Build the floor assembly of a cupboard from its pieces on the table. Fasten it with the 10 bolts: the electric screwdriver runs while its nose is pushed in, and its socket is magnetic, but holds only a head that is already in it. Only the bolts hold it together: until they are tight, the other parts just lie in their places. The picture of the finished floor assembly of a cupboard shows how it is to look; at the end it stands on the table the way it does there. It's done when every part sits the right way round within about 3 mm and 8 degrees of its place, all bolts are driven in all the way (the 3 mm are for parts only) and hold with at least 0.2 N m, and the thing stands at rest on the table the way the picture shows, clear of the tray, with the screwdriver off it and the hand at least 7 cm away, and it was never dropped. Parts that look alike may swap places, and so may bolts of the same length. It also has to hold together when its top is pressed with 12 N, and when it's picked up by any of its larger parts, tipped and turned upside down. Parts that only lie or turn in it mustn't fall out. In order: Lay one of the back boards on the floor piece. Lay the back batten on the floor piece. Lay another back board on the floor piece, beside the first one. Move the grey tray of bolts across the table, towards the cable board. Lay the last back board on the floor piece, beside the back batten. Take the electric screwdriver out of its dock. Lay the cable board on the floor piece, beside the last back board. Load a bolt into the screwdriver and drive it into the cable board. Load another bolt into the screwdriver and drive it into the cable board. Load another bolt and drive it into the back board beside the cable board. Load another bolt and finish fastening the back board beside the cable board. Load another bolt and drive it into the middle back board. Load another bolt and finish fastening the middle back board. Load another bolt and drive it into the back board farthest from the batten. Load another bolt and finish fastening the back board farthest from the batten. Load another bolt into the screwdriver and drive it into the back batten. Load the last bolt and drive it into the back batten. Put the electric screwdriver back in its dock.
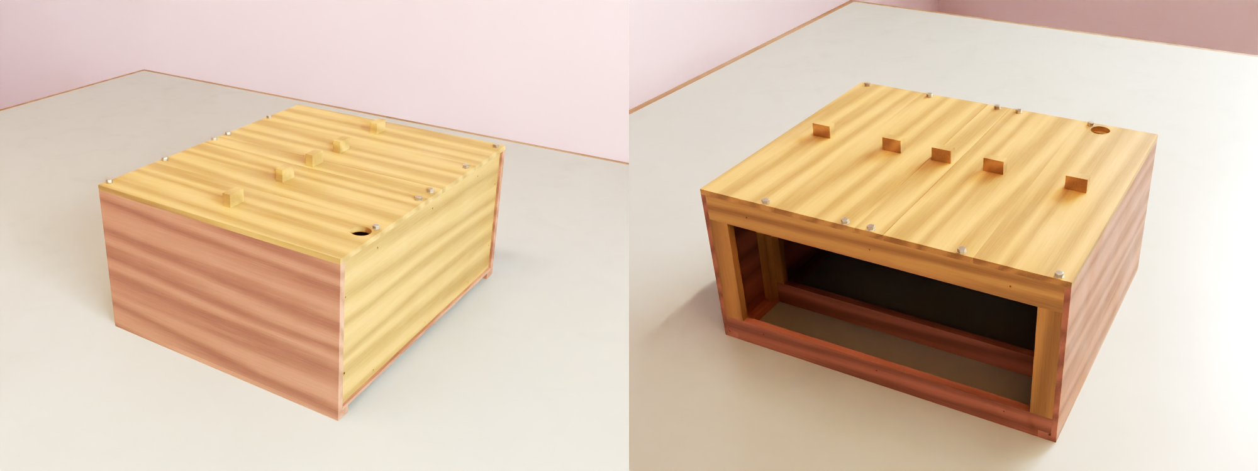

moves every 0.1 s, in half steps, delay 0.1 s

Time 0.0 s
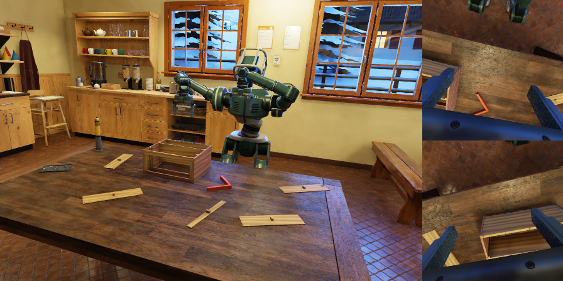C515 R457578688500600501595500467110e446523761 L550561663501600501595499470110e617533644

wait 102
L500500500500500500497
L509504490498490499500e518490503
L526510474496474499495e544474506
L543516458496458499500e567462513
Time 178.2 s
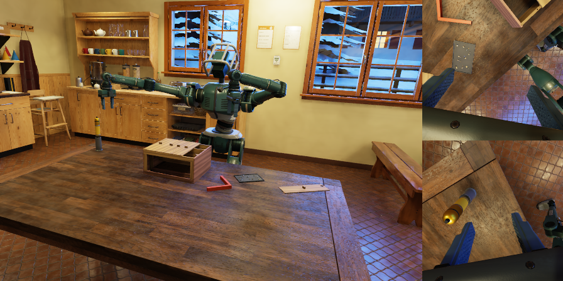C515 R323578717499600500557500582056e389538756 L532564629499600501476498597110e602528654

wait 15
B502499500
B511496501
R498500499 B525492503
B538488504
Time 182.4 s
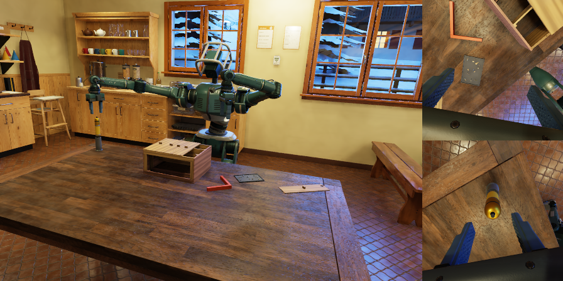C515 R310587697499600500556500583056e375543740 L521564613499600501475498597110e591528638

R499566502
R499566502
R500560500
R500548500
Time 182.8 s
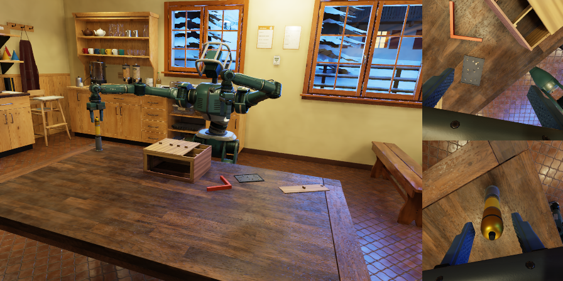C515 R310601698499600500556500583056e375547741 L521564613499600501475498597110e591528638

R500534500
R500518500
hold
hold
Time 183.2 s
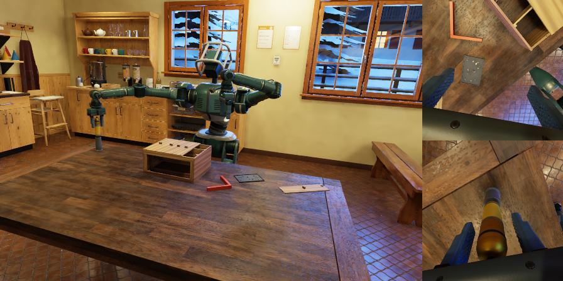C515 R310607698499600500556500583056e375548741 L521564613499600501475498597110e591528638

R500498500500500500460
R500500500500500500460
R500500500500500500460
R500500500500500500460
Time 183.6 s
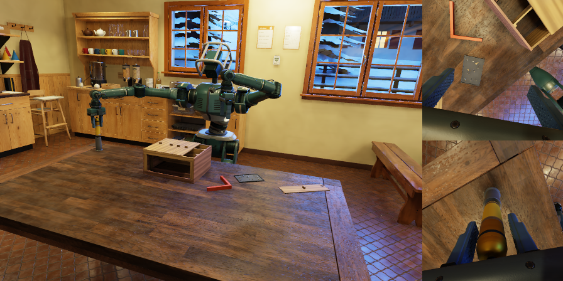C515 R311607698499600500556500583036e375548741 L521564613499600501475498597110e591528638

R500500500500500500464
hold
hold
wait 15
L500500500500500500497
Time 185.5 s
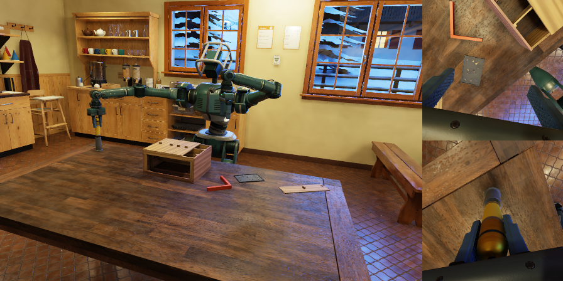C515 R310607698499600500556501583031e375548741 L521564613499600501475498597110e591528638

R500490500 L509508498500496500500
R499476502 L524520495500488500493
R500448500 L546534492500480500500
R502422499 L563546489500472500492
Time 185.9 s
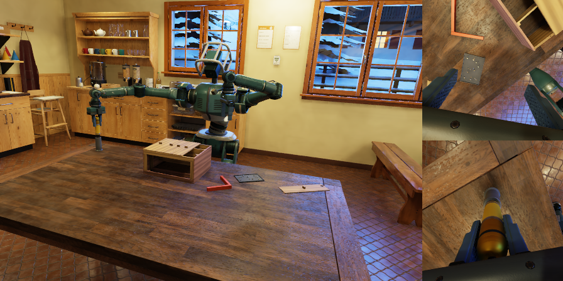C515 R310602698499600500556500583031e375547741 L526568612499600501467498594101e596530640

R507406498 L576556489500466500500
R513402498 L583560486500462500492
R530410490 L585562485500460500500
R554422480 L585564485500460500492
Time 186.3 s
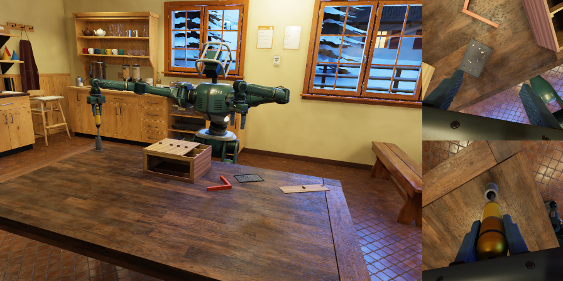C515 R313583697499600500556500583031e375542742 L543581608498600501443498582085e609538646

R573440471e502490536 L585564485500460500500
R585456464 L582562484500460500492
R592470462 L582562484500460500500
R595476461 L584564484500460500492
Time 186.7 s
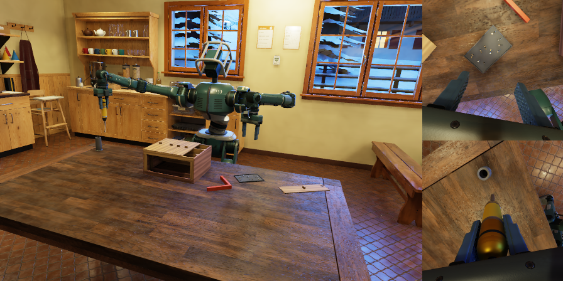C515 R330573690499600500556500583031e376541749 L561595605498600501421498561069e619545654

R596476461 L586562483500460500500
R597478459 L588562484500460500492
R596480461 L588564484498460499500
R596480461 L587564486499460498492
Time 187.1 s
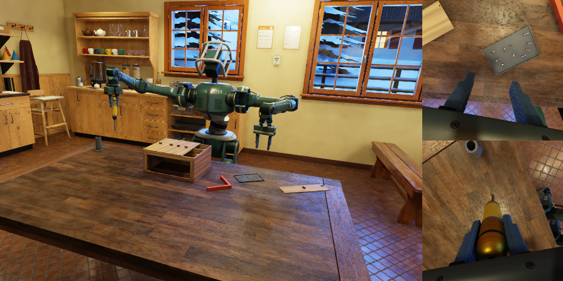C515 R351568682499600500556500583031e376542750 L580608601498600500407498535053e626550662

R592478464e502480486 L585562487500460500500
R585480466 L585562487500462500492
R568484474 L584564489500462500500
R545488482 L582566488498460499494
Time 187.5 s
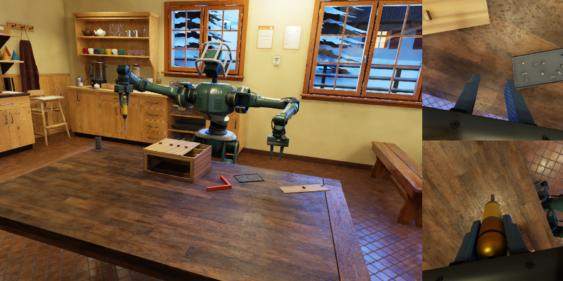C515 R368564675499600500556500583031e376538747 L598622598498600500400498507037e628553667

R524492490 L577560487498462499500
R510496495500500500500 L568550488500468500497
L553540488500474500500
L542534491499480498500
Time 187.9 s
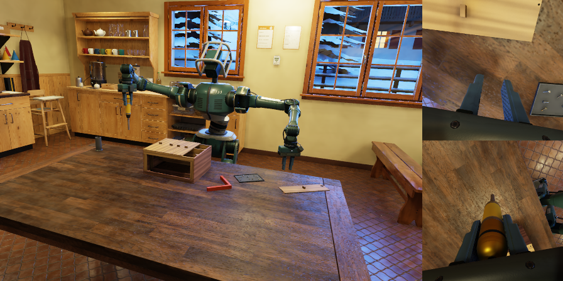C515 R371563674499600500556500583031e376537746 L613633595498600499402498482028e628554666

L526522495499488498500
L511508497
L502502499500498500500
hold
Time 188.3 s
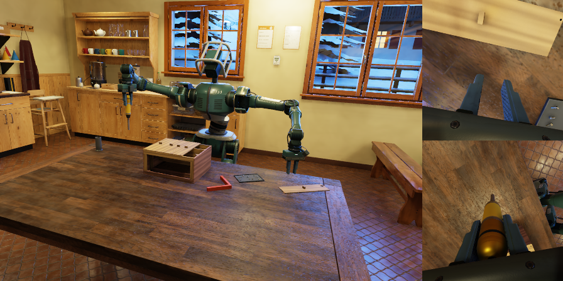C515 R371564674499600500556500583031e376537746 L617636594499600499403498477028e627555665

L500500500
hold
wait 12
B502503500
B506509500
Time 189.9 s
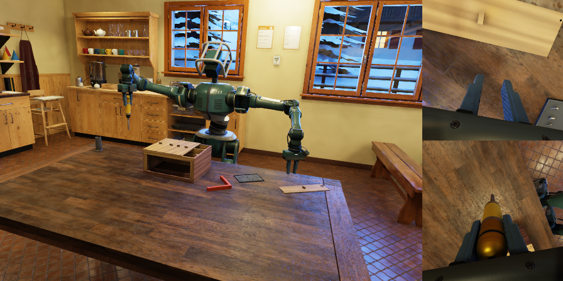C515 R371564674499600500556500583031e376537745 L617636594499600499403499477028e628555665

B512517500
B517524500
B519529500
B520530500
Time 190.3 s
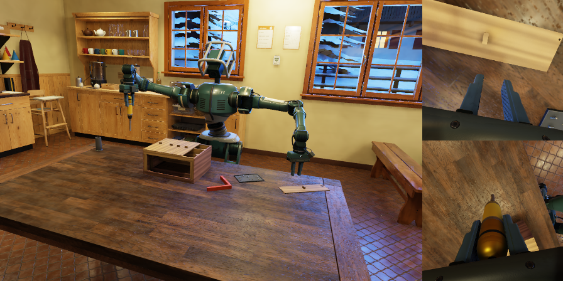C515 R378564665499600500556500583031e383537736 L624636585499600499403499477028e634555656

B518527500
B514521500
B509513500
R499498504
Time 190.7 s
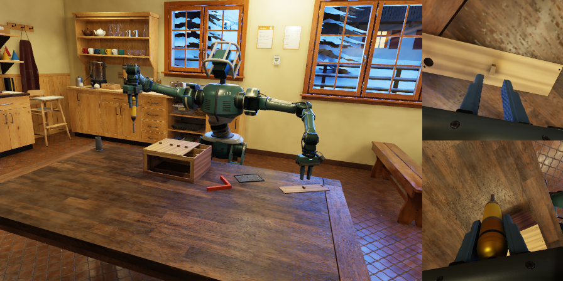C515 R385564655499600501556500583031e390537727 L631636576499600499403498477028e641555647

hold
hold
hold
hold
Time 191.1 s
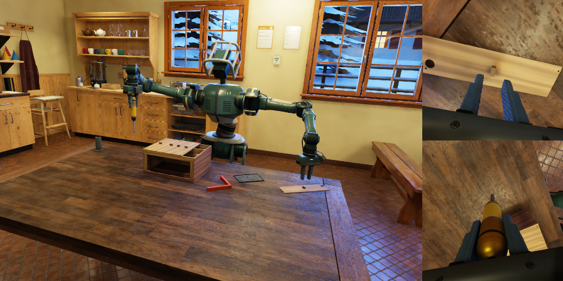C515 R385564656499600500556500583031e390537727 L631636576499600499403498477028e641555647

hold
hold
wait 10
L500512500
L500526500
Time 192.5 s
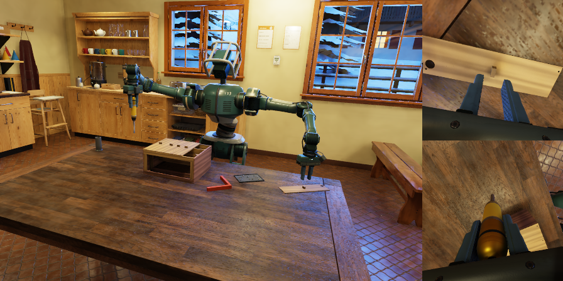C515 R385564656499600500556500583031e390537727 L631636576499600499403498476028e641555647

L498540501
L498548501
L498544499
L500534500
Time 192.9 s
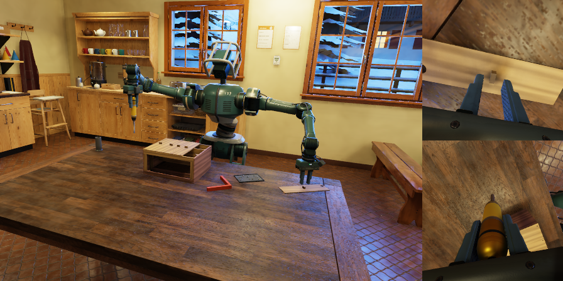C515 R385564656499600500556500583031e390537727 L631645576499600499403499476028e639557644

L498520499
hold
hold
L502500501500500500472
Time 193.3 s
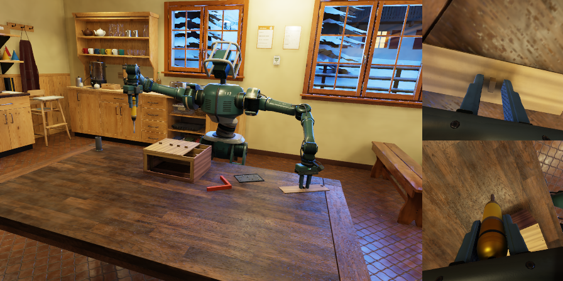C515 R385564656499600500556500583031e390537727 L630648576499600499403498477028e639558643

hold
hold
hold
hold
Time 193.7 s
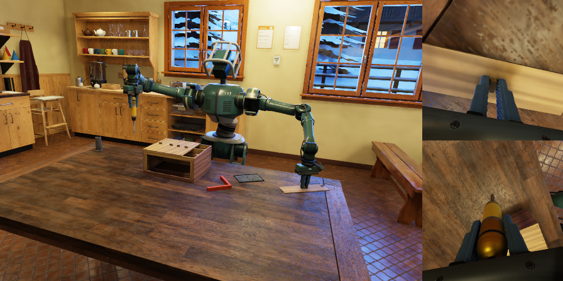C515 R385564656499600500556500583031e390537727 L630648576499600499403499477008e639558643

hold
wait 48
L500492500
L500474500
L495452503500498500500
